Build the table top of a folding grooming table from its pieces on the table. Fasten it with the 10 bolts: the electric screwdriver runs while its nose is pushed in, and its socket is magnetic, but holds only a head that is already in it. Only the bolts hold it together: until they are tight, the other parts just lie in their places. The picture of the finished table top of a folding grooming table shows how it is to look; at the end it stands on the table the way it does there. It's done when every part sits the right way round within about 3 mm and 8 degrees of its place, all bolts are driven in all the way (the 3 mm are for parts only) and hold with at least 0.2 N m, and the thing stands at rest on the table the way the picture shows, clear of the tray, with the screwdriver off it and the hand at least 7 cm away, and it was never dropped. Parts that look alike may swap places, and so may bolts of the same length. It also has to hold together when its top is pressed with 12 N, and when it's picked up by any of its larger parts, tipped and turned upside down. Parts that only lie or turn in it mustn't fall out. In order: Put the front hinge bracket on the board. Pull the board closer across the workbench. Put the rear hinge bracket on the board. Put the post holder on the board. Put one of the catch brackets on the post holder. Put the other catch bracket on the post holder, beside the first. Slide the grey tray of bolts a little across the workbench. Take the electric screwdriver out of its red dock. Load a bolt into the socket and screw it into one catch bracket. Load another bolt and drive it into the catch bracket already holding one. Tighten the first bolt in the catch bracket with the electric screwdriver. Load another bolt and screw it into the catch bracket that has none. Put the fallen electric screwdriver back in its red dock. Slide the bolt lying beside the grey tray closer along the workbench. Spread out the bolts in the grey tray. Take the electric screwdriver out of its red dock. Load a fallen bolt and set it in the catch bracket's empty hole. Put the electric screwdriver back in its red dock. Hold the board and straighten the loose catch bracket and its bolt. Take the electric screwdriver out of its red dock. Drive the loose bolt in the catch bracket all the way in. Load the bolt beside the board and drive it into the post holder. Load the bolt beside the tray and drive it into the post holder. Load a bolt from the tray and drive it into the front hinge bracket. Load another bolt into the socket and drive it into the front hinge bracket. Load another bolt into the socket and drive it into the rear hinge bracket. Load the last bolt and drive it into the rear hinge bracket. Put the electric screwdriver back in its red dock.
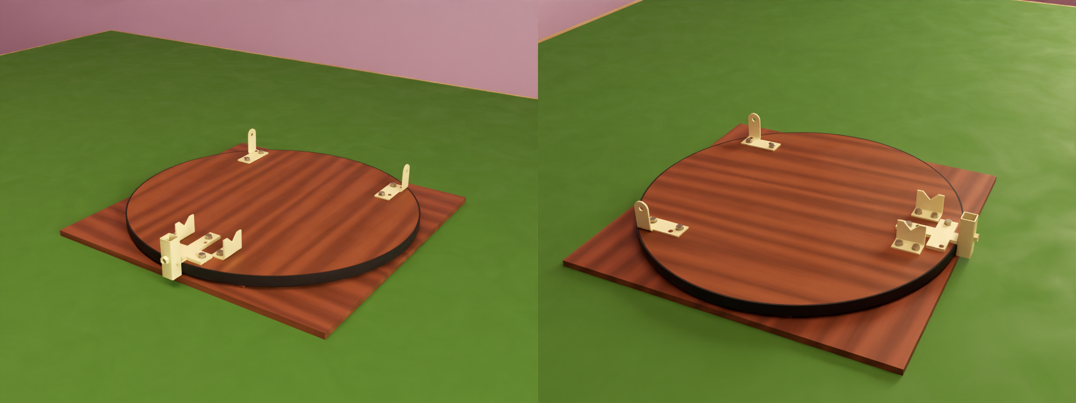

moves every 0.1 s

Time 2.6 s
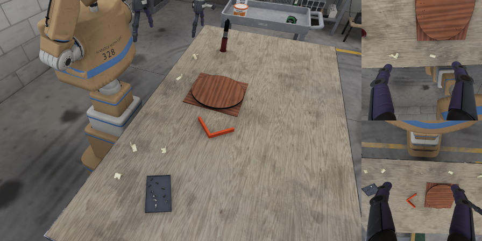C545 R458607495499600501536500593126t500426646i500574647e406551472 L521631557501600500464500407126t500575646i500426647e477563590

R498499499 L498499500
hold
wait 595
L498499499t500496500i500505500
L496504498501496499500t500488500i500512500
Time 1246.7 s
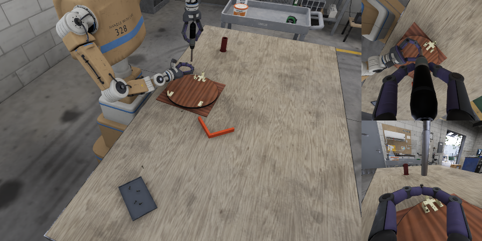C545 R513677540578499562562500422000t500494629i500506630e425656456 L512637539505600497594496535023t500520646i500480646e496554594

hold
R499499500
hold
hold
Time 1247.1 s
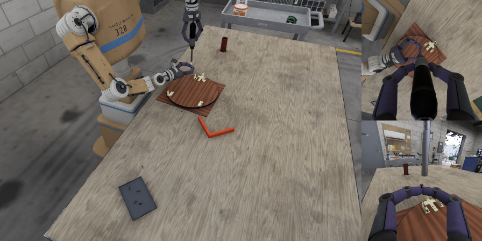C545 R513677540578499562562500422000t500493629i500506630e425656456 L512637539505600497594496535023t500520646i500480646e496554594

hold
hold
hold
hold
hold
hold
Li500536480
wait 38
R499497500
R499493498e504497496
R499490497
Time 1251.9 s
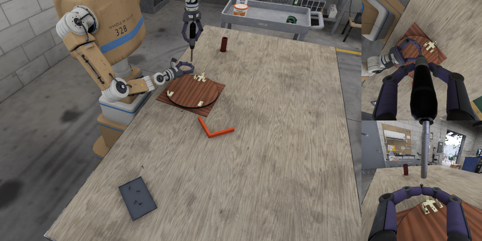C545 R513676539578499562562500422000t500493629i500506630e425656455 L512637539505600497594497535023t500520646i500480646e496554594

R499490497
R499491498
R499493499
R499494500
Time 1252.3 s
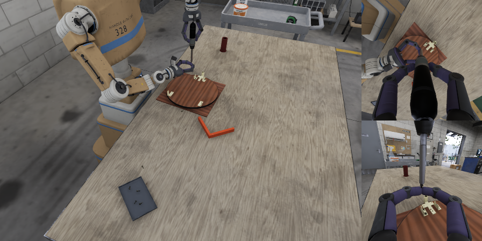C545 R513673539578499562562500422000t500493629i500506630e426654453 L512637539505600497594496535023t500520646i500480646e496554594

R500496500
R500497500501504499500
R499497501501511499500
R497498503500516500500
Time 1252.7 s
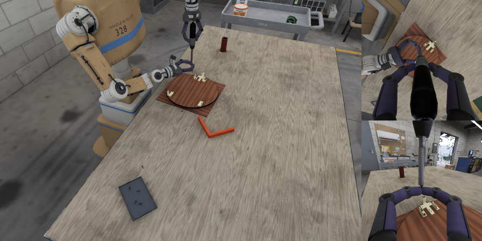C545 R514672538584498554554500416000t500493629i500506630e424657455 L512637539505600497594497535023t500520646i500480646e496554594

R497498503500518500500e491515528
R498498501500510500500i500495497
R499498499500496500500t500503498
R500499498500487500500t500504497i500493496
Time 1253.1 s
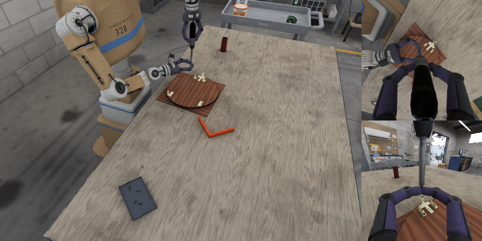C545 R513672538588499547547500412000t500493629i500506630e422659460 L512637539505600497594497535023t500520646i500480646e496554594

R500498498500484500500t500505497
R499498499500482500500i500492495
R499498500500481500500t500506497i500491495
R499498500500482500500t500506496i500490494
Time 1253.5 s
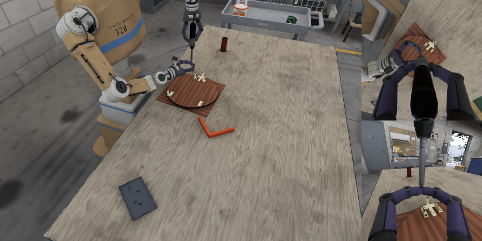C545 R513672539572498570570500428000t500494630i500506630e427653451 L512637539505600497594497535023t500520646i500480646e496554594

R499498500500482500500
Rt500507495i500489492
R499498500500504500500i500488492e500500501
R498498500500510500500
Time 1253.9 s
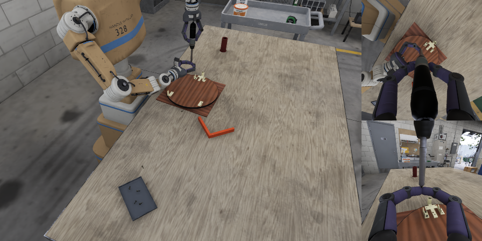C545 R513672539567498574574501433000t500494630i500506630e430649449 L512637539505600497594497535023t500520646i500480646e496554594

hold
R499499501500502500500
hold
hold
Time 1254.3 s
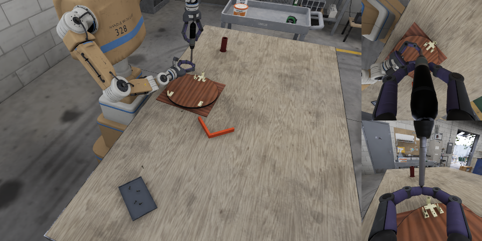C545 R513672539570498572572501430000t500494630i500506630e429650450 L512637539505600497594497535023t500520646i500480646e496554594

L499498501500500499500
hold
hold
Lt500476490
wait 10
R499499500
R499500500
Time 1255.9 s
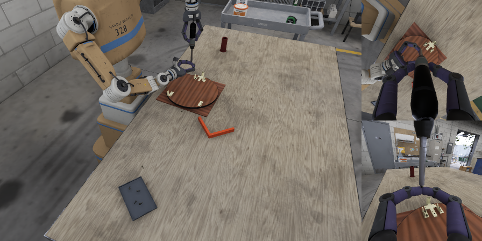C545 R513672539570498572572501430000t500494630i500506630e429650450 L512637539505600497594496535023t500521646i500480646e496554594

R499502501500501500500 L499498500500499500500
R499505501499502500500 L499498500500497500500t500475489
R499507502499506500500 L499498500500493500500
R498510504500510500500 L499498500500488500500
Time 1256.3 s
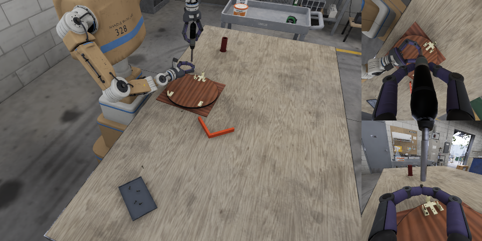C545 R513676539574499567567500426000t500494630i500506630e428652452 L512637539505600497590497542023t500521646i500480646e496554594

R498508504500509500500 L499498501500484500500
R499503502500505500500 L499497501500482500500
L499497501500481500500e495497495
R499499500 L499498500501482499500
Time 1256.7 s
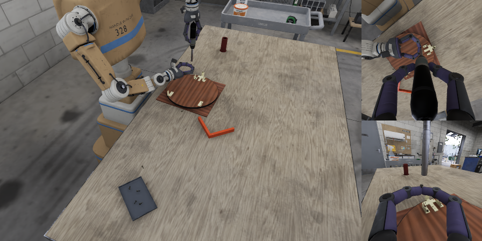C545 R513678540578499562562500422000t500494630i500506630e425656456 L513637539506600499576496565023t500521646i500480646e496555592

L499497500501484499500
L499497500500487500500
L499498501500491500500
hold
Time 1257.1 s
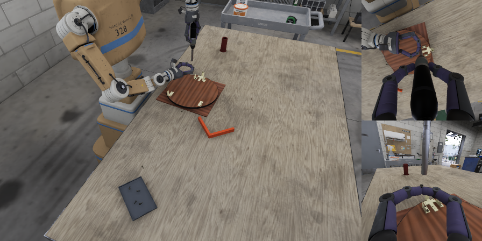C545 R513677540578499562562500422000t500494630i500506630e425656456 L513637539506600501564496577023t500521646i500480646e495555591

hold
hold
hold
hold
hold
hold
hold
hold
hold
hold
hold
hold
hold
hold
hold
Li500535481
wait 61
R500496500500499500500
R500492499500497500500
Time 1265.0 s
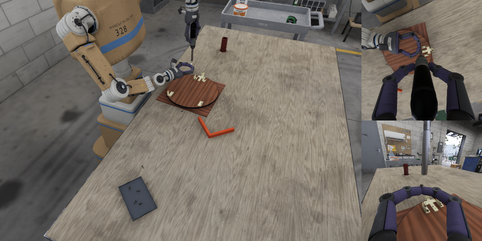C545 R513677540578499563563501422000t500494630i500506630e426656456 L513637539506600501564496577023t500521646i500480646e495555591

R501489498500496500500
R501489498500496500500
R500491500
R499493501
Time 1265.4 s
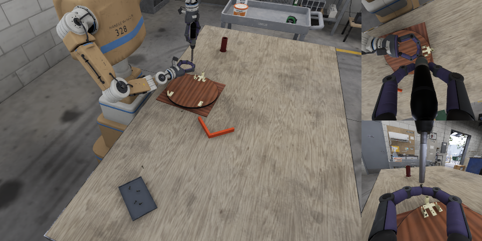C545 R514673539575499566566501425000t500494630i500506630e427653452 L513637539506600501564496577023t500521646i500480646e495555591

R499494500
R500495500
R500497500500494499500
R500498501500487499500e513485494
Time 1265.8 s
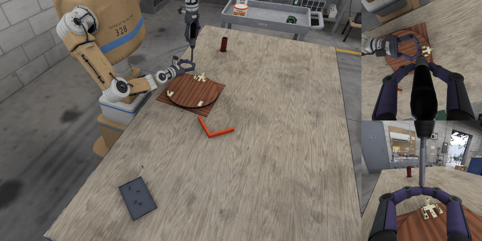C545 R514672539572498569569500428000t500494630i500506630e428652451 L513636539506600501564496577023t500521646i500480646e495555591

R500499500500484500500
R500498499500483500500
R499498499500493500500
R499498500500507500500
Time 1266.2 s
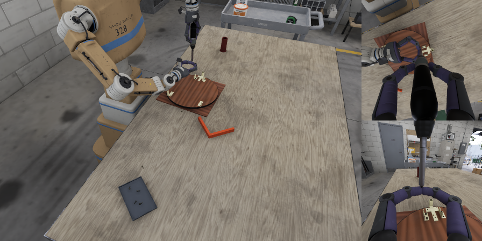C545 R514672539558498581581500442000t500494630i500506630e433647450 L513637539506600501564496577023t500521646i500480646e495555591

R498498501500515500500
R498498501500517500500
R499498502500518500500e489515513
R499499502500518500500
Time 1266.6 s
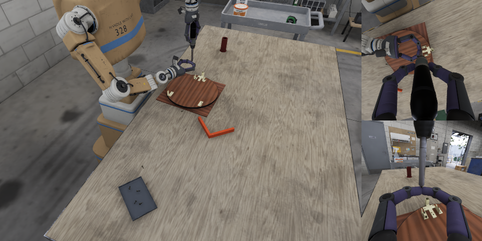C545 R514672539576498565565500424000t500494630i500505630e427653453 L513636539506600501564496577023t500521646i500480646e495555591

R498499502500517500500
R497498502500517500500
R498499500500507500500
R499500499500494500500
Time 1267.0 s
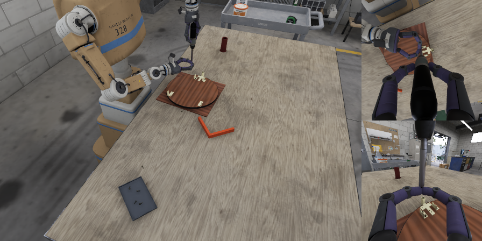C545 R514672539587499549549501413000t500494630i500505630e423659460 L513637539506600501564496577023t500521646i500480646e496555591

R500499499500491500500
R499499499500495500500
hold
hold
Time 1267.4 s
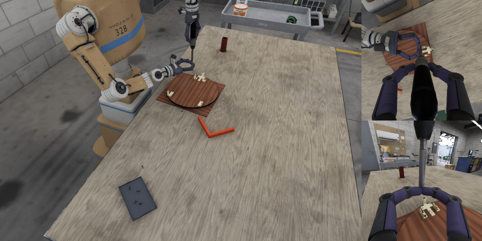C545 R514672539583498556556501417000t500494630i500505630e425656456 L513637539506600501564496577023t500521646i500480646e496555591

hold
hold
R499500500
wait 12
R499499500
R499498500
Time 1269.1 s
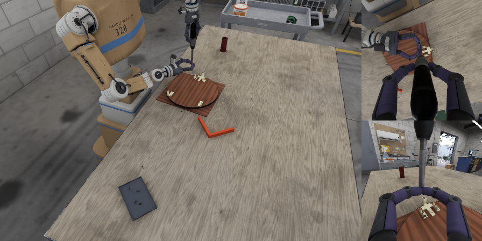C545 R514672539583499556556501417000t500494630i500505630e425656456 L513637539506600501564496577023t500521646i500480646e496555591

Rt500503498i500494497
Rt500499500i500501500
Rt500497500i500502500
Rt500495500i500505500
Rt500491500i500510500
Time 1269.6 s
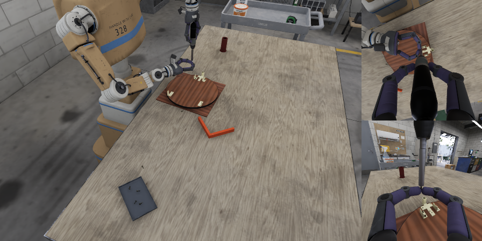C545 R514672539583499556556501417002t500490630i500508630e425656456 L513637539506600501564496577023t500521646i500480646e496555591

Rt500493500
hold
hold
hold
hold
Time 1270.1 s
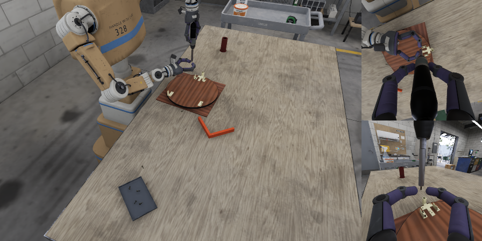C545 R514672539583499556556501417015t500484630i500516630e425656456 L513637539506600501564496577023t500521646i500480646e496555591

hold
hold
hold
hold
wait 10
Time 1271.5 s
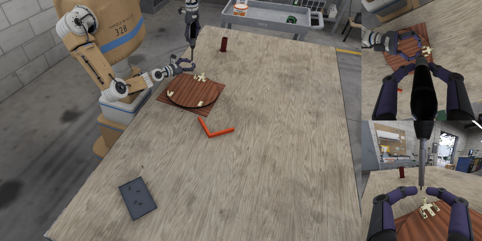C545 R514672539583499556556501417015t500484630i500516630e425656456 L513637539506600501564496577023t500521646i500480646e496555591

hold
hold
hold
hold
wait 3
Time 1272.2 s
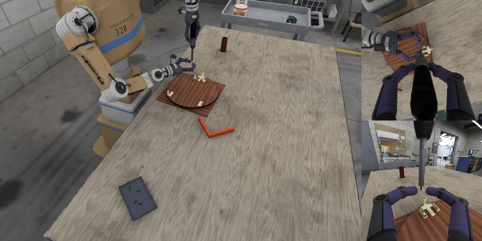C545 R514672539583499556556501417015t500484630i500516630e425656456 L513637539506600501564496577023t500521646i500480646e496555591

hold
hold
hold
hold
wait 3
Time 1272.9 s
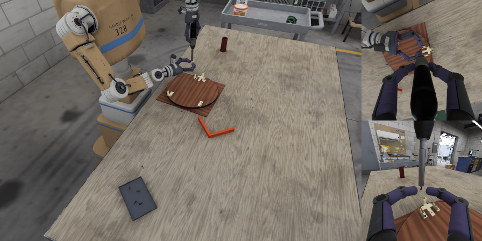C545 R514672539583499556556501417015t500484630i500516630e425656456 L513637539506600501564496577023t500521646i500480646e496555591

hold
hold
hold
hold
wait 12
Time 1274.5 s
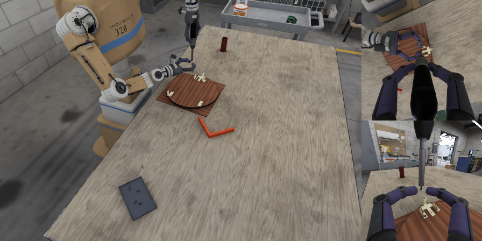C545 R514672539583499556556501417015t500484630i500516630e425656456 L513637539506600501564496577023t500521646i500480646e496555591

hold
hold
hold
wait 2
R498499499
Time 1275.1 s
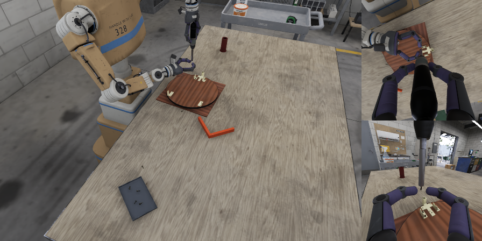C545 R514672539583499556556501417015t500484630i500516630e425656456 L513637539506600501564496577023t500521646i500480646e496555591

R494499496
R489499492499500500500e496497488 L500499500500501500500
R484499485497500500500 L502502499500502500500
R481500477494500501500t500502500i500499500 L506507498500505500500
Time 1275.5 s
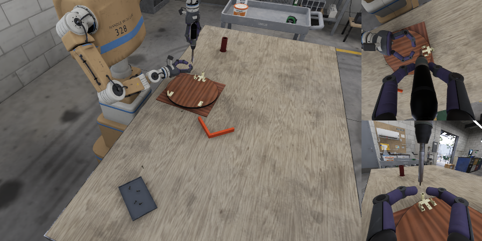C545 R510672535583500556556499417015t500484630i500516630e422655451 L513637538506600501565496576023t500521646i500480646e496555590

R479503470491499502500t500504499i500495498 L511513496499509500500
R480505463487498503500t500507497i500490495e487479460 L516519494499512500500
R482506456483498503500t500508496i500488494 L520523492500515500500
R483507452481498503500t500507497i500490495 L523525491500517499500
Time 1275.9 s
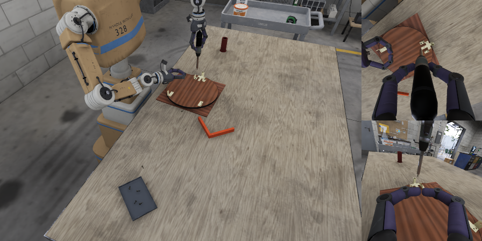C545 R501675516581516556558483420000t500492627i500506626e416648434 L522648535505600499579496561023t500521646i500480646e498561587

R483507453480496504500t500497503i500505504e486464462 L523525491499517499500
R483506453480495505500 L522523493499515499500
R485506452480495505500t500495503 L518518495499513499500
R485506453480494505500 L512511497500509499500
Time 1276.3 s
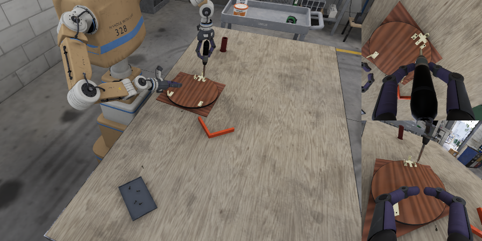C545 R495678497577535553564467430007t500488630i500511630e408632419 L530657532505600498590497544023t500521646i500480646e500569581

R485505453480493505500e487462478 L506505499500505499500
R484505453481493506500
R484506454482492506500 Li500535482
R484506455482491506500
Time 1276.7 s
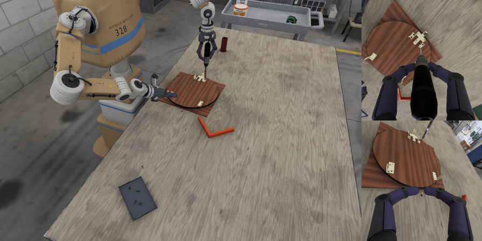C545 R488682474567557548574453452009t500487630i500512630e401618411 L532659531506600498592496540023t500521646i500480646e500570580

R484506455482491507500
R484506454482490507500
R486506453483490507500
R486507451483489508500e501482497
